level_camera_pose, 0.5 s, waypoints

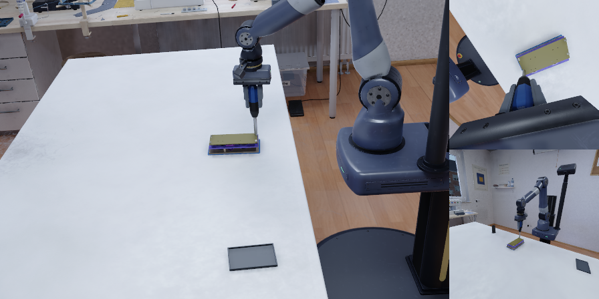R 34 751 1541, 1 100 1, -99 1 16, 28. Base. Camera 900, -4 51 86, 100 8 0
R509688635501600501401501516028 B500500500

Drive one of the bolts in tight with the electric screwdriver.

R509689635501600499401501516000
